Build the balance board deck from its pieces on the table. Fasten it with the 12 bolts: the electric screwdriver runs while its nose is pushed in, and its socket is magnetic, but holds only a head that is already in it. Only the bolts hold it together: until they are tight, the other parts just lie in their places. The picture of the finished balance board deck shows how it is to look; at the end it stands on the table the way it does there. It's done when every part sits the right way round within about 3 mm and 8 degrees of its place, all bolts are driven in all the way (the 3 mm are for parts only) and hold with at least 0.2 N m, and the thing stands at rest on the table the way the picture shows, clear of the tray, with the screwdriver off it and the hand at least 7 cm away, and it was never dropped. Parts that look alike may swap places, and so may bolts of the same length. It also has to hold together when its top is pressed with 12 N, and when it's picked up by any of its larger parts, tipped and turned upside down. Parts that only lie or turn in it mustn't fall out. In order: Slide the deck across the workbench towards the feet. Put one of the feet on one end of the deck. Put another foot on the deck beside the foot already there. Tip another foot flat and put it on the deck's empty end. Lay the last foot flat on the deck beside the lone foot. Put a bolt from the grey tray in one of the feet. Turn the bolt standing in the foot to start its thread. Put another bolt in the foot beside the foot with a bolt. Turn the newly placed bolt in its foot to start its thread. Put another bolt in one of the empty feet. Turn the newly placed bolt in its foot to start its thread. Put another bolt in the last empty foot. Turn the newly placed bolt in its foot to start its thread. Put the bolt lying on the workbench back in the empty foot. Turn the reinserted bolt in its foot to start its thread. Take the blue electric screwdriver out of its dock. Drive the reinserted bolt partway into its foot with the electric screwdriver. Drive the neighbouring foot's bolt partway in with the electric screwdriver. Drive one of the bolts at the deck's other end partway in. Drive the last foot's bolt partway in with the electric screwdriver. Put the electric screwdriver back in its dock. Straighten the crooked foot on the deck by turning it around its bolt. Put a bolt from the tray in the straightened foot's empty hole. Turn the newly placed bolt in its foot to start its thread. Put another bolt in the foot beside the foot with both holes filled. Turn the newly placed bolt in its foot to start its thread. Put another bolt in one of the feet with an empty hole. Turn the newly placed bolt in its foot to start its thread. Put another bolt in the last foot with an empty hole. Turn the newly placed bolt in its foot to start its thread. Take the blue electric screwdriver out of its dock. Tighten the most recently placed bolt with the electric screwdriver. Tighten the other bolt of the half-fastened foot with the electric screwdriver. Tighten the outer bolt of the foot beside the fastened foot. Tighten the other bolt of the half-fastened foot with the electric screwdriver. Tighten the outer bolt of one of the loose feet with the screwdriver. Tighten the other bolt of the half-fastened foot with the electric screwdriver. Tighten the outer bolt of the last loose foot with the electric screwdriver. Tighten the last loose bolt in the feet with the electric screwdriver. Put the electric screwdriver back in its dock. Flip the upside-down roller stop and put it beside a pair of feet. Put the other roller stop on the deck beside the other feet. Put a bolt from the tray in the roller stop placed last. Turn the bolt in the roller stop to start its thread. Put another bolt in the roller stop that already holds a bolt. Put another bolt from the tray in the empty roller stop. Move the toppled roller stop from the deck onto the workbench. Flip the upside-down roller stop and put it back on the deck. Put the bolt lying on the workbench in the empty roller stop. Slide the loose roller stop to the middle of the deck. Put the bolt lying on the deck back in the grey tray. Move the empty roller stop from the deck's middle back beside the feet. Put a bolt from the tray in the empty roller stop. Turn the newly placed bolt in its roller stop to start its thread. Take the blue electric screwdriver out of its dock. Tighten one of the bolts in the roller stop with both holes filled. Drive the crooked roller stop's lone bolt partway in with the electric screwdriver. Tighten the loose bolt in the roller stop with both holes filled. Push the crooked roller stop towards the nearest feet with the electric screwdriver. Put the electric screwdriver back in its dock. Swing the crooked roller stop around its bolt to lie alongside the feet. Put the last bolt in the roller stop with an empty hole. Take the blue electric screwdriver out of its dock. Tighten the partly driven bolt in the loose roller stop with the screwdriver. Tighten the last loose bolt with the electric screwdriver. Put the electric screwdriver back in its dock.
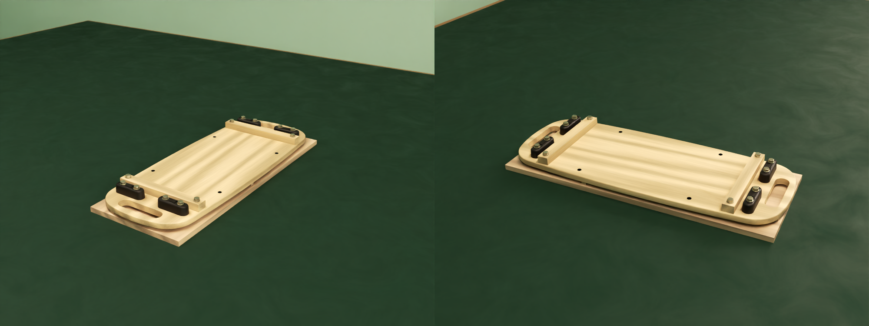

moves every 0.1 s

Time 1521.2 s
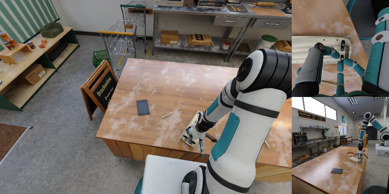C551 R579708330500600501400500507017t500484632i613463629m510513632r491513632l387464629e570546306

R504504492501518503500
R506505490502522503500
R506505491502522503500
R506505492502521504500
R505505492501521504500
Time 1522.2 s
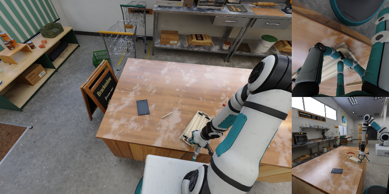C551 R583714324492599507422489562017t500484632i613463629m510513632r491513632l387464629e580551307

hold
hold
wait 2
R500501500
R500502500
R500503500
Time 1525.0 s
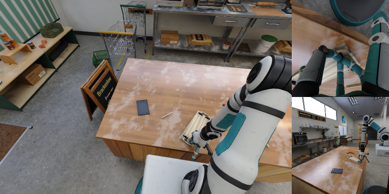C551 R583716325492599507422490562002t500492632i607465634m506508632r495507632l392465634e581552308

Rt500499500i502500498l498499498
Rt500497501i503499498m501501501r499502500l497499497
Rt500495501i504498496m502503501r497504500l496498496
Rt500495501
Ri502499498r498503500
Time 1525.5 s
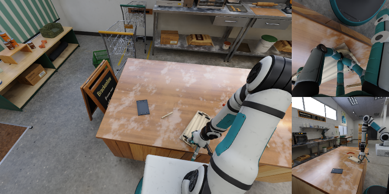C551 R583716325492599507422490562010t500487633i612464630m508511633r492511632l388464630e581552308

Rt500498500
hold
R500499498t500501500m500499500
R499499498t500504500m498497500r502497500
Rt500505500m497496500r503496500
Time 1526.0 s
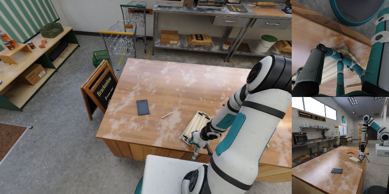C551 R582716324492599507422490562009t500488633i613463629m507510633r492511633l388463629e581552308

Rt500505500m497496500
Rt500505500m496496500r503496500
Rt500500499m496495501r504495500
Rt500501498m498499498r501499498
Rt500501498i497501503l503501503
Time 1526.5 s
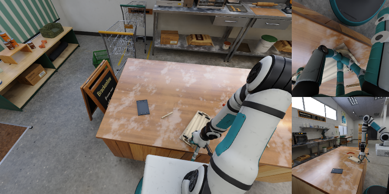C551 R582716324492599507422490562001t500491632i613463629m505505635r494507634l388463629e580552308

Rt500503499i495502504m499499497r501499498l504501504
Ri495502505m499499499l505502504
Ri496501503l504501503
Ri497501502l502501501
Ri499500501l501501501
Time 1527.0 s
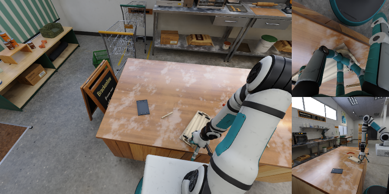C551 R582716324492599507422490562000t500493632i606466635m505505633r494507633l393465634e580552308

Ri499500501
Rl501500501
Ri500500499
Ri500500499
R501500500i499500500
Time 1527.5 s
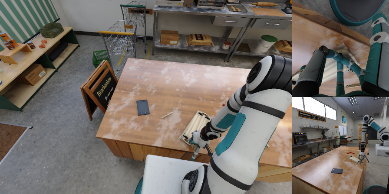C551 R582716324492599507422490562000t500493632i606466635m505505633r494507633l394465635e580552308

R502500500i500500501
R503500501500508501500
R502499500498529502500
R500499499497546503500i501500499
R499499499496551503500i502499498r501499499
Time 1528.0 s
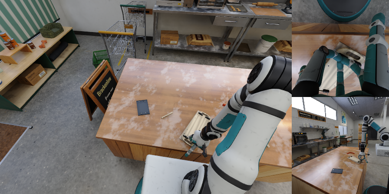C551 R583716325492599508460490591000t500493632i606466636m505505632r495507633l394465635e581552308

R499500500496552504500
R500500500496553504500
R500499499496553504500
R500499499496552504500
R500500499496551504500
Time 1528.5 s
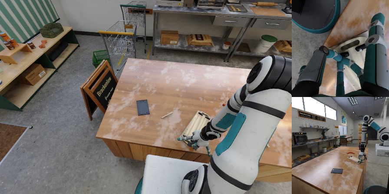C551 R583716325492599508546497589000t500493632i606465636m505505632r494507633l394465635e581552308

R500500499496550503500
R500500500496549503500
R500499500496549504500
R500499500496549504500
R501499500496549504500
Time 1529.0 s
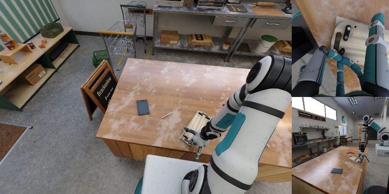C551 R582716325492599507598506516000t500493632i606465636m505505632r494507633l394465635e580552308

R501500499496549503500
R501499499496549503500
R500499499496548504500
R500499500496549504500
R501499500496550503500
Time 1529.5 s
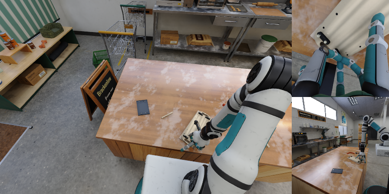C551 R583716325492599507565510425000t500493632i606465636m505505632r494507633l394465635e581553308

R501499500496551503500
R500499499496551504500
R500499499496551504500
R501499499496552503500
R500499499495554503500
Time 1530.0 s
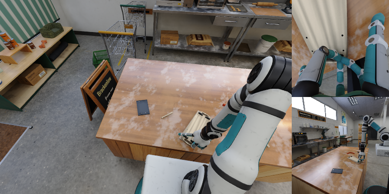C551 R583716325492599507474505403000t500493632i606465636m505505632r494507633l394465635e581552308

R500499499495554504500
R500499500496555504500
R500500499496554503500
R500500499496548503500i504499497
R500499499497529502500t500497501m501503500r499502500l498500499
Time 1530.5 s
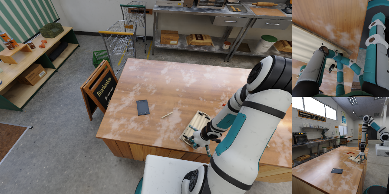C551 R583716325492599507407495463000t500493632i607465635m505505632r494507633l394465635e581552308

R500498499499505501500t500491501i504499497m504508500r496506500l495499496
R500497499502478499500t500488501i505499496m506510500r495508500l494498495
R501497499504459497500i504499496
R501495499504450496500l497499497
R500494499504448496500
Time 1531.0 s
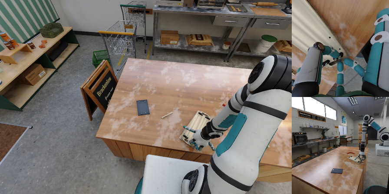C551 R583714325492599507443501418020t500481633i612464630m511515632r490514633l388464630e580551307

R499493499504448497500r499501500
R499492499504448497500t500502500m499499500r501499500
R500492499504448497500t500502499i499500501r501499499l499499499
R499494500504449497500i496501503l500500499
R499496501504449496500t500501499i495502504r501499499l501500500
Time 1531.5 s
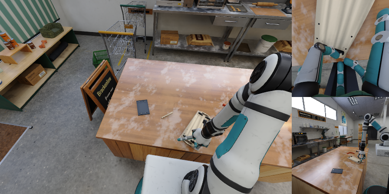C551 R583711325492600506536509407018t500483632i610464631m510514632r490514632l390464632e578548305

R499498501503449496500i495502504r501499500
R498498501503448496500l503501503
R498498502503448497500l502501502
R498498502503448497500i499500502l503501503
R499498502502449496500i498500502
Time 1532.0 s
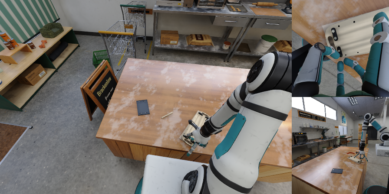C551 R582710327494600505597507479017t500483632i607465634m510514632r491513632l393465634e576548305

R499498501502449496500
R498498501502448497500
R498498501502448498500
R499498502502448497500
R499498502502448497500
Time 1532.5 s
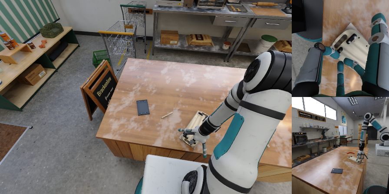C551 R581709328496600504579501562017t500483632i605465636m510514632r491513632l394465635e574547305

R498498501501448498500
R498498501501449498500
R499498501501449498500
R499498501501448498500
R499498502501448498500
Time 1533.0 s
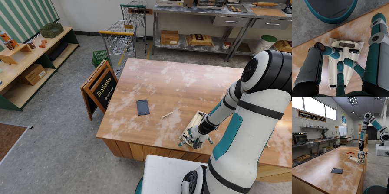C551 R580708329497600502493497600017t500483632i605465636m510514632r491513632l394465635e572547305

R498499502501448498500
R498499502500448498500
R498498502500448498500
R498498502500449499500
R499498501500454499500
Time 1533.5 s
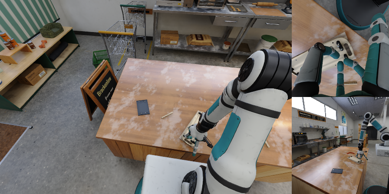C551 R579708330499600501409499542017t500483632i605465636m510514632r491513632l394465635e571547306

R499498500500462499500
R499499500500473499500
R499499499500484500500
R500499499500493500500
R501499499500498500500
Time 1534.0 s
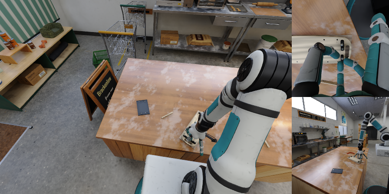C551 R579708331500600500400500507017t500483632i605465636m510514632r491513632l394465635e570546306

hold
hold
hold
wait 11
R501500498500504500500t500502499i501500499m499498499r501498499
R503502495501517502500t500505497i498501501m497496497r503496497l502501501
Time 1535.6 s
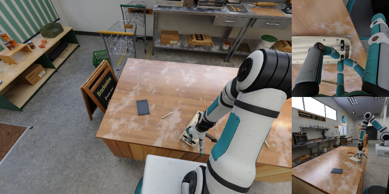C551 R579708331500600500400500507017t500483632i605465636m510514632r491513632l394465635e570546306

R506505492502528504500t500508495i495502504m495493495r505493495l504501503
R507505491502531504500t500499502i506498496m501501501r499501501l497499497
R507505491502529504500i509497493l491497493
R506505492501528504500m502504503
R505505492501527504500i504499496
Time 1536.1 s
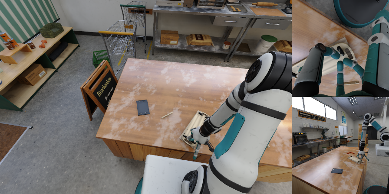C551 R582711327494600505419492558014t500485632i611464631m509512632r491512632l389464631e576548306

R504506494501520503500
R503508496500513502500
R501506498500507501500i503499497
hold
hold
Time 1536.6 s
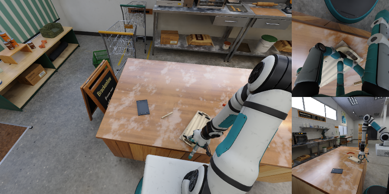C551 R583714325492599507434489575015t500484632i611464631m509513632r491512632l387463629e580551307

hold
hold
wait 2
R500501499
R500503500
R500503500
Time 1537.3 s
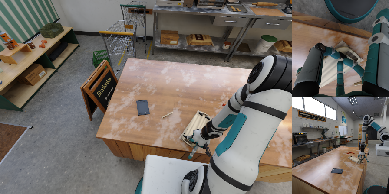C551 R583715326492599507434489574015t500484632i612464630m509513632r491512632l387463629e580551307

R501503500
R501502499
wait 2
Ri501500499
Rt500504500m498497500r502497500
Rt500505500m497496500
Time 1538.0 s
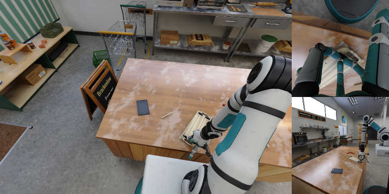C551 R583716326492599507434489575015t500485633i611464631m509513632r491512632l387463629e581552308

Rt500505500i502499498r503496500
Rt500505500m497496500r503496500
Rt500505500m497496500r503496500
Rt500505500m497496500r503496500
Rt500501499m499499499r501500499
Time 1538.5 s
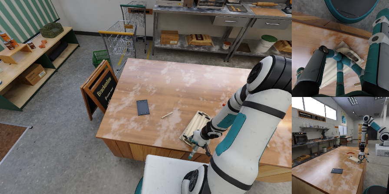C551 R583715326492599507434489575003t500492633i612464630m506508634r493508634l387463629e581552308

Ri499500500m499499498r502499498l502501502
Ri498501501l503501503
Rl504501503
Rt500501499i501500500m499499499
Ri502499498
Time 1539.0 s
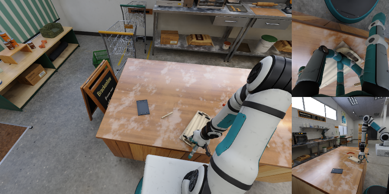C551 R583716326492599507434489575001t500492632i607465635m506508632r495507632l392465633e581552308

Rl503501502
Ri499500500
Ri498501502
Ri497501502
hold
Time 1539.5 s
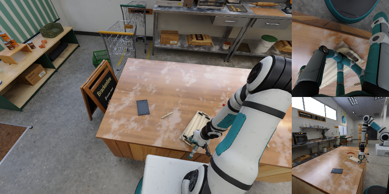C551 R583716326492599507434489575001t500493631i607465634m506507632r495507632l394465635e581552308

hold
hold
hold
hold
hold
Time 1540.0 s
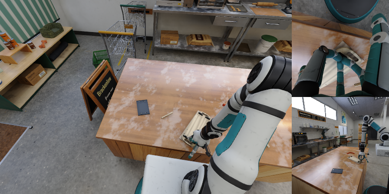C551 R583716326492599507434489575001t500493631i605466635m506507632r495507632l394465635e581552308

hold
hold
hold
R500499498
R499499497500505500500
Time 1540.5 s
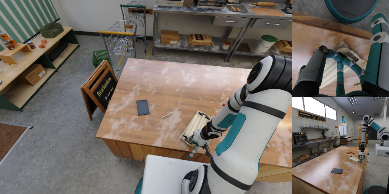C551 R583716325492599507434489575001t500493631i605466635m506507632r495507632l394465635e581552308

R500500497498523501500
R500500498496542503500
R500500499496551504500
R500500500496552503500
R500500499496551503500
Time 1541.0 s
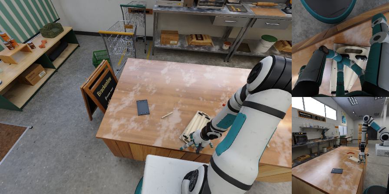C551 R583716325492599507501493600001t500493631i605466635m506507632r495507632l394465635e581552308

R500500499496550504500
R500499499496550504500
R500499500496551504500
R500499500496552503500
R500500499496552503500
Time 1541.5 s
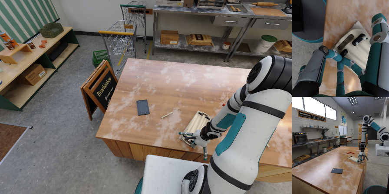C551 R583716325492599507582502557000t500493631i605466635m506507632r495507632l394465635e581552308

R500500499496551504500
R501499500496550504500
R501499500496550504500
R500499499496551503500
R500499499496552503500
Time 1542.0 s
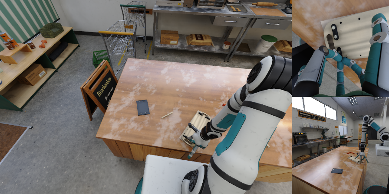C551 R583716325492599507593510466001t500493631i605466635m506507632r495507632l394465635e581553308

R500499500496552504500
R501499500496552504500
R501499500496552504500
R500499500496552503500
R500499499496552503500
